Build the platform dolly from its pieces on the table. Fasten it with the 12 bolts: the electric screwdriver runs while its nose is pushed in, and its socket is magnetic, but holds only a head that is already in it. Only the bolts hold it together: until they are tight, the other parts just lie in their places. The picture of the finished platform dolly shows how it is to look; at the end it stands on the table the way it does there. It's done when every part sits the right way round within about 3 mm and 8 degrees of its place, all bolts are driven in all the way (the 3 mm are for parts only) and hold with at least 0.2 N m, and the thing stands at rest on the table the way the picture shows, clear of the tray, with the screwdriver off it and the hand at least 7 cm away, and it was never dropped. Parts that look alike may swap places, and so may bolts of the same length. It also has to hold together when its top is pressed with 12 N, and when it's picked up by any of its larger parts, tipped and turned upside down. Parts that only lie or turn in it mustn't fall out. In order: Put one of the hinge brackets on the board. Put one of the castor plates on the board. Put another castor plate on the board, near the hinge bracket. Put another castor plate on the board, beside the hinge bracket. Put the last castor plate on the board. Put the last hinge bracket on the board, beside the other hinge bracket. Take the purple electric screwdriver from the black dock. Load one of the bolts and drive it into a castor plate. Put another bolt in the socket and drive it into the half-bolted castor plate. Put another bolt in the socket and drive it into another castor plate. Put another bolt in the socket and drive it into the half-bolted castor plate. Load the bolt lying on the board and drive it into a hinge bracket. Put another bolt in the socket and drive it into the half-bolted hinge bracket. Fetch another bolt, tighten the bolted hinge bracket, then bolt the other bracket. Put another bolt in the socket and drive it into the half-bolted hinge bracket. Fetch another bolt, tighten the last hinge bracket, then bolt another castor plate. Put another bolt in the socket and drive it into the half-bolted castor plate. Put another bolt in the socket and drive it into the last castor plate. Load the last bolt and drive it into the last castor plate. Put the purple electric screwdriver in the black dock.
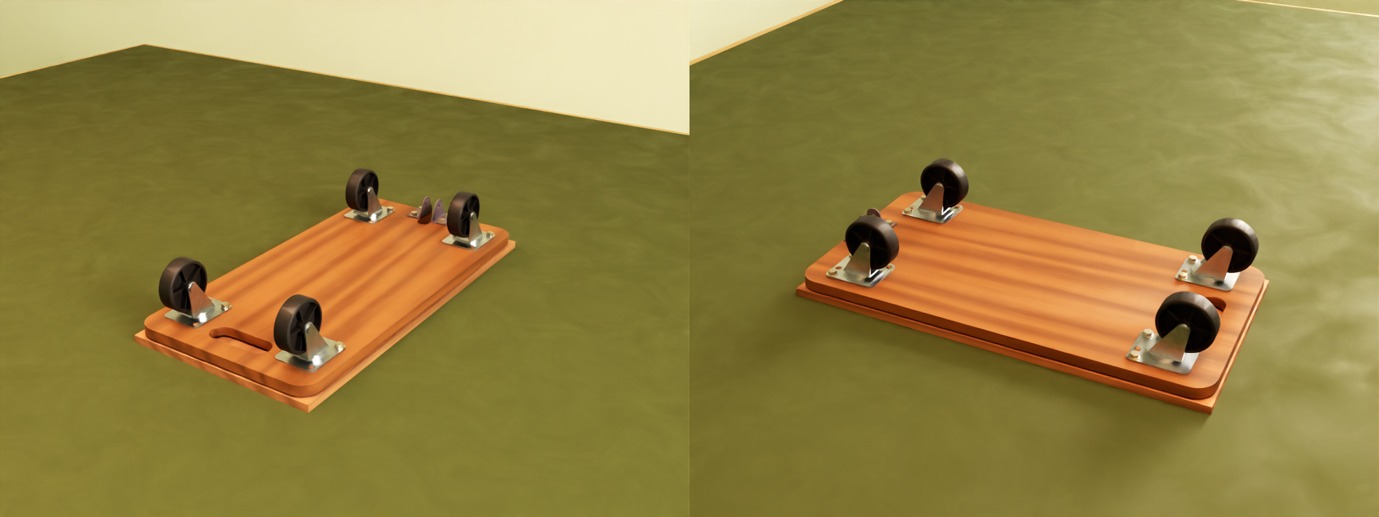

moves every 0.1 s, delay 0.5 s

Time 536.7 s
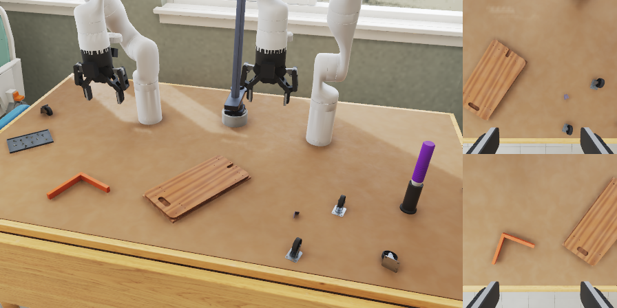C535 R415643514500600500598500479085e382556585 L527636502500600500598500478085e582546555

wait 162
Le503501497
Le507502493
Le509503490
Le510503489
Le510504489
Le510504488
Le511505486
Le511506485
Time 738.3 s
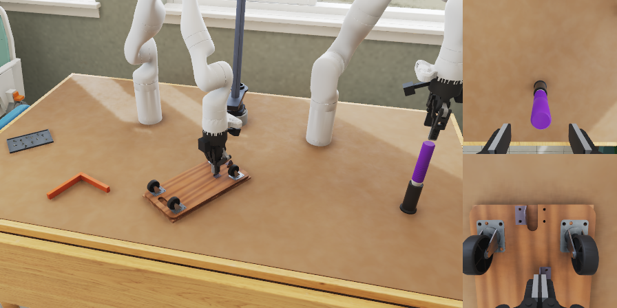C535 R490708521500600501568501426000e457568559 L632649488499600500522500598065e619550562

hold
hold
hold
hold
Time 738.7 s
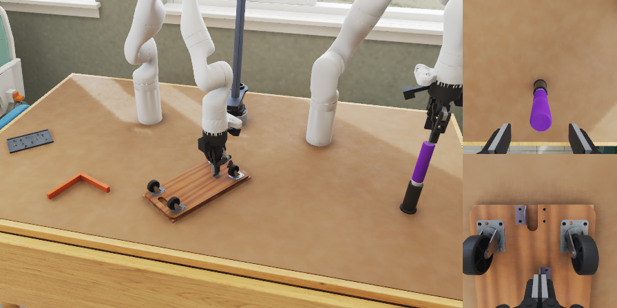C535 R490708521500600501568501426000e457568559 L633651488500600500522500598065e619551561

hold
R500501500
R499502500
R499503500
R499503500500500499500
R500503500
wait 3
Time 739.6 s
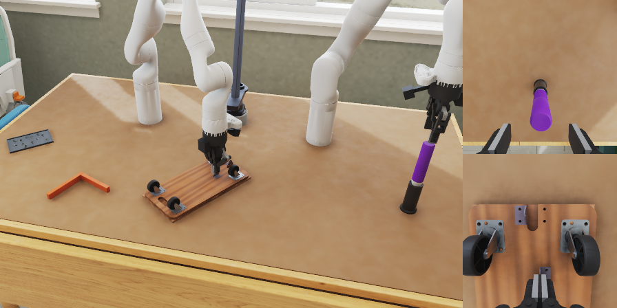C535 R490709521500600501568501426000e457568559 L633651488500600500522500598065e619551561

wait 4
R500503501500499500514
R500503501500499500504
R500502501
R500500500
R500494499
R500490499
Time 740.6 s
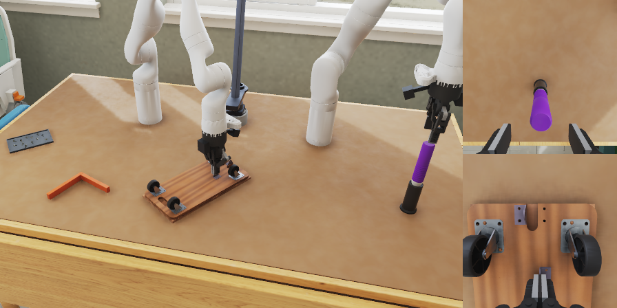C535 R490709521501600500568500426000e456568558 L633651488500600500522500598065e619551561

R500489500500501500500
R500493500500503500500
R501496500500507500500
R501497500501512500500
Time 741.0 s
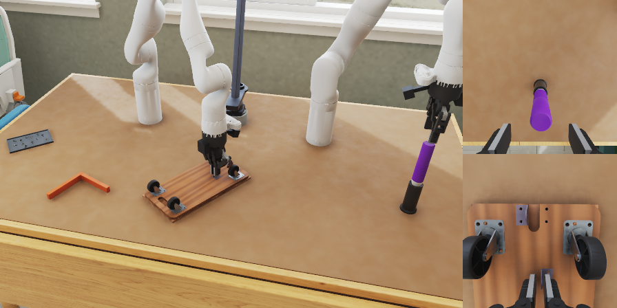C535 R490709521501600501568500427010e457568558 L633651488500600500522500598065e619551561

R501497500500516500500
R500499500500521501500
R500500501500523500500
R500500499500524500500
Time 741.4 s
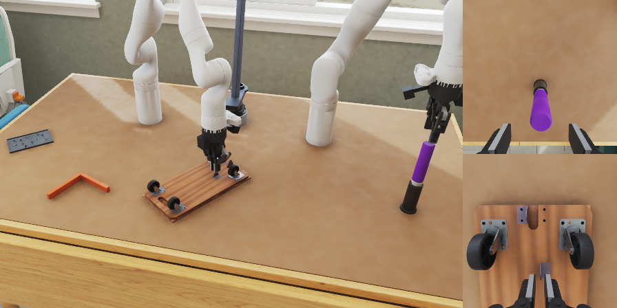C535 R490706521501600500567500425010e455566560 L633651488500600500522500598065e619551561

R500500500500524500500e511500507
R502500500500524500500
R500500500500524500500
R501499500500524500500
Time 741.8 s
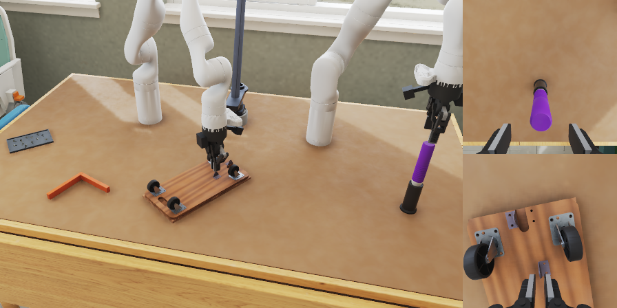C535 R490705521501600501548500412010e457566562 L633651488500600500522500598065e619551561

R500499500500524500500
R501499499500524500500
R501500499500524500500
R501500500500523500500
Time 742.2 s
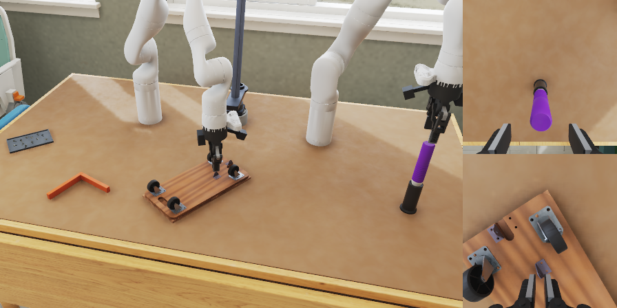C535 R490705521501600500514500401010e461566564 L633651488500600500522500598065e619551561

R500500501500523501500
R500500500500524501500
R501500500500523500521
R500501499500520500500e510503505
